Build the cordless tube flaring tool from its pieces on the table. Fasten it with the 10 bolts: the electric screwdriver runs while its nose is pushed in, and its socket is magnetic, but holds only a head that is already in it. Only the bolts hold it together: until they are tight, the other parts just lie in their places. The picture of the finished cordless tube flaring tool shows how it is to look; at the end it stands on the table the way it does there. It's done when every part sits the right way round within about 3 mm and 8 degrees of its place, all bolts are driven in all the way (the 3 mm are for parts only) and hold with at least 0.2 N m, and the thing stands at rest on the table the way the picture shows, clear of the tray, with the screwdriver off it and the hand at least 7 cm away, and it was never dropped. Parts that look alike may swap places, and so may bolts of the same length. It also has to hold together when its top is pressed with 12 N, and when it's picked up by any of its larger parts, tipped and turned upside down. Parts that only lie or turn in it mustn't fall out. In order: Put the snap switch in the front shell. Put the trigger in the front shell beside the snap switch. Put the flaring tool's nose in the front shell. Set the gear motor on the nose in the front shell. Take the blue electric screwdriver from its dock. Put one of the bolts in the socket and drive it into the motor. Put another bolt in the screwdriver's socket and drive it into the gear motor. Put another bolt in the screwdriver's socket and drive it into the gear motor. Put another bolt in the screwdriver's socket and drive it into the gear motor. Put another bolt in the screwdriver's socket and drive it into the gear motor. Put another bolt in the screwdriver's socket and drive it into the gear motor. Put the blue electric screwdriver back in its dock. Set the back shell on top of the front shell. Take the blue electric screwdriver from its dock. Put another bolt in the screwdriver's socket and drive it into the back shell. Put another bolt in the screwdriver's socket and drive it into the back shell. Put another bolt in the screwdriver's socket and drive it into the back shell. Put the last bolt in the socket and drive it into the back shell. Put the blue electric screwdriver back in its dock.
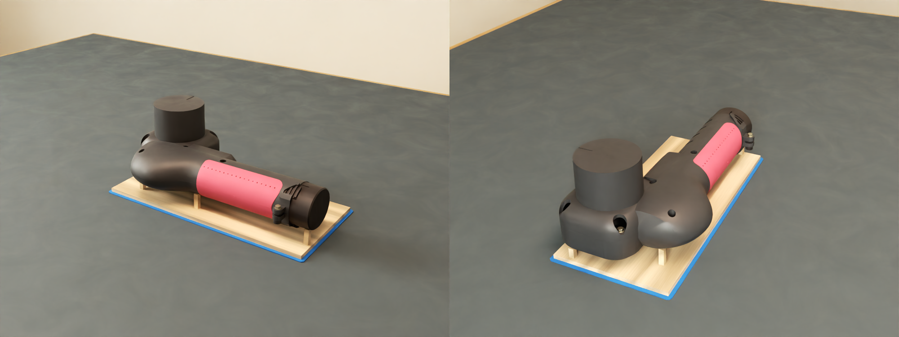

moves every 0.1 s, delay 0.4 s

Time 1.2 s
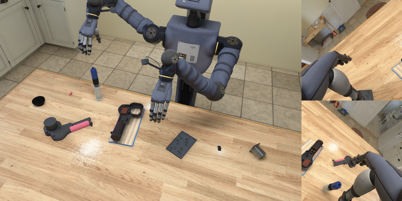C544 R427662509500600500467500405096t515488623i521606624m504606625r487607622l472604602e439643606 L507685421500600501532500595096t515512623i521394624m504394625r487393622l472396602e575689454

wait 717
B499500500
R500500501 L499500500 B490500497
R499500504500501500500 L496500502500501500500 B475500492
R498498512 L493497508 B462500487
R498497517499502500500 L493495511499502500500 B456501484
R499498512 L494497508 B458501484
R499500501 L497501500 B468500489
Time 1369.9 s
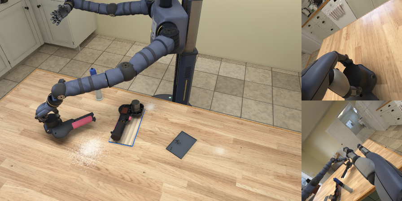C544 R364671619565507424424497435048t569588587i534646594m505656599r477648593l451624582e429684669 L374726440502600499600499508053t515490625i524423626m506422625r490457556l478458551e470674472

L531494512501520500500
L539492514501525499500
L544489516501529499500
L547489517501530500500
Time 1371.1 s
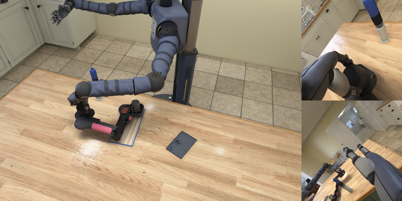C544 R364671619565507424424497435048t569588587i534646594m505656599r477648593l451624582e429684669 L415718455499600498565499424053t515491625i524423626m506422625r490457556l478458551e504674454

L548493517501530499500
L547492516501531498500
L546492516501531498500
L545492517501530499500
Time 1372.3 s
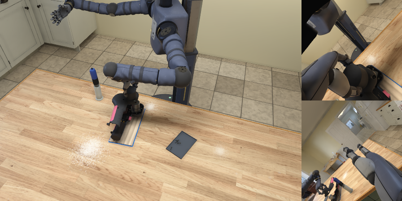C544 R364671619565507424424497435048t569588587i534646594m505656599r477648593l451624582e429684669 L476710478500600500440500420053t515491625i524423626m506422625r490457556l478458551e535665451

hold
hold
hold
hold
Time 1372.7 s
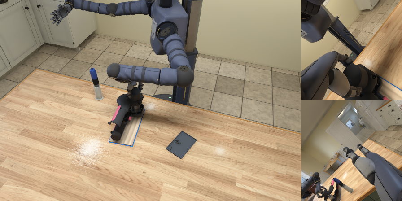C544 R364671619565507424424497435048t569588587i534646594m505656599r477648593l451624582e429684669 L479714479501600500435501424053t515491625i524423626m506422625r490457556l478458551e536664451

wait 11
L500499500499500501500
hold
hold
hold
hold
hold
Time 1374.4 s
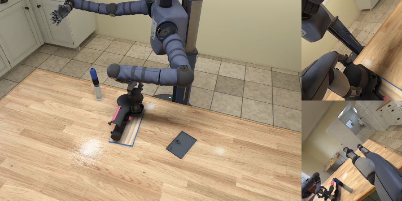C544 R364671619565507424424497435048t569588587i534646594m505656599r477648593l451624582e429684669 L478714479500600500435500424053t515491625i524423626m506422625r490457556l478458551e536664451

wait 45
L502501502500499501500
L503502504500499502500
L503501503
hold
L500500500500499500500
hold
hold
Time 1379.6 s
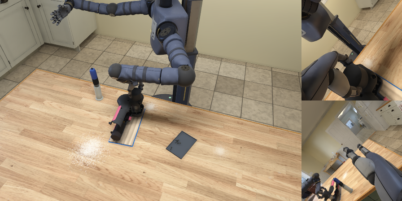C544 R364671619565507424424497435048t569588587i534646594m505656599r477648593l451624582e429684669 L479715480498600500436499423053t515491625i524423626m506422625r490457556l478458551e538663452

hold
hold
hold
hold
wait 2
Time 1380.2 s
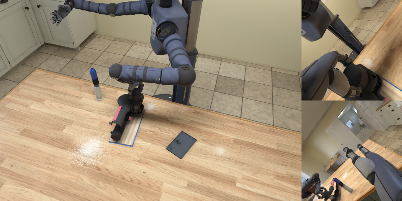C544 R364671619565507424424497435048t569588587i534646594m505656599r477648593l451624582e429684669 L479715480499600500437499423053t515491625i524423626m506422625r490457556l478458551e538663452

hold
hold
hold
hold
hold
hold
hold
hold
hold
hold
hold
hold
hold
hold
hold
hold
Lm500512497
hold
hold
hold
hold
hold
Li499511498
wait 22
L500501500
L500506500499501501500
L500511500
L500513501
L500514501
L500515501
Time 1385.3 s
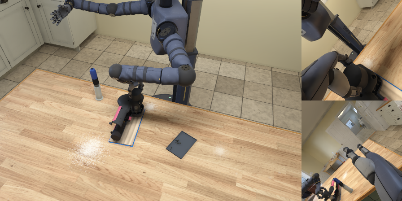C544 R364671619565507424424497435048t569588587i534646594m505656599r477648593l451624582e429684669 L479716480498600500436499423053t515491625i524423625m507422625r490457556l478458551e538663452

L500515501
L501513501
L501510501
hold
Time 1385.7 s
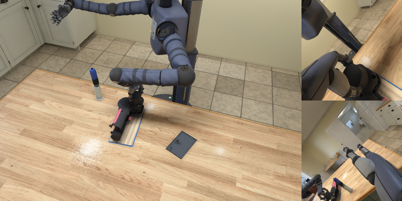C544 R364671619565507424424497435048t569588587i534646594m505656599r477648593l451624582e429684669 L479723480498600499436498423053t515491625i524423625m507422625r490457556l478458551e537664452

hold
L500499500
hold
hold
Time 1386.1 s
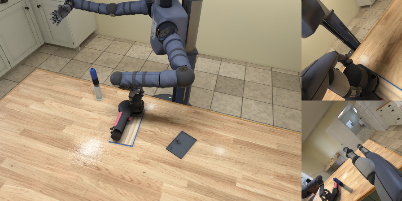C544 R364671619565507424424497435048t569588587i534646594m505656599r477648593l451624582e429684669 L479728480498600499436498423053t515491625i524423625m507422625r490457556l478458551e537664452

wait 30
Lt502478498
hold
hold
hold
hold
hold
hold
hold
hold
hold
hold
Lt501477497
hold
hold
hold
Lt501478497
hold
hold
L500500500
L500502500501498501500
L500503499502498501500
L500502499
L500502500500499500500
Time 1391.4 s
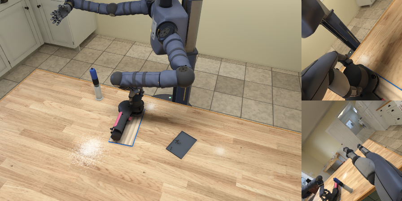C544 R364671619565507424424497435048t569588587i534646594m505656599r477648593l451624582e429684669 L479728480498600499436498423053t516491625i524424625m507423625r490457556l478458551e537664452

L501502500
L501502500
L501502500t503478498
L500502500
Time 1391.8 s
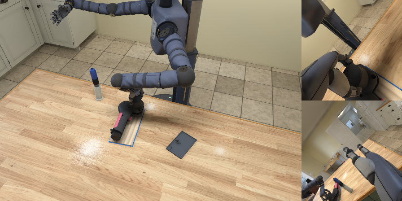C544 R364671619565507424424497435048t569588587i534646594m505656599r477648593l451624582e429684669 L479729480497600501438499422053t515491625i524424625m507423625r490457556l478458551e537664452

L500502500
L500502500501500500500t503477497
L500502500
L500502500500500500500
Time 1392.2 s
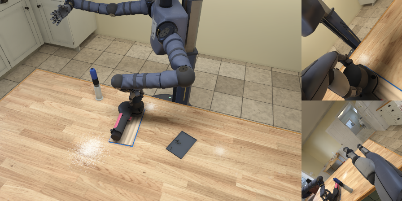C544 R364671619565507424424497435048t569588587i534646594m505656599r477648593l451624582e429684669 L479730480497600501438499422053t515491625i524424625m507423625r490457556l478458551e537664452

L500501499t503478498
L499501499
L499501499499501500500
L500501499
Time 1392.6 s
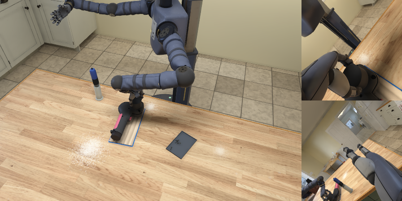C544 R364671619565507424424497435048t569588587i534646594m505656599r477648593l451624582e429684669 L479731480497600502438500422053t515491625i524424625m507423625r490457556l478458551e537664452

L500501499
L500501499
hold
hold
